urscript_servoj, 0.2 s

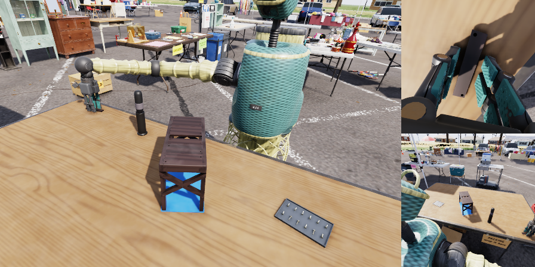R joints 136 100 58 92 -98 -103 -108, 501 -850 19, 0 0 -100, -98 -19 0, 35. Torso joints 431. Base. Camera 1244 162 564, -77 -36 -53, -45 89 5
servoj([2.3742, 1.7510, 1.0044, 1.6077, -1.7129, -1.8014, -1.8878])
rq_move(175)
set_torso([0.431])
set_base([0.000, 0.000, 0.0000])

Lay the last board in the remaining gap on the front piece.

servoj([2.3742, 1.7509, 1.0048, 1.6077, -1.7128, -1.8023, -1.8874])
rq_move(255)
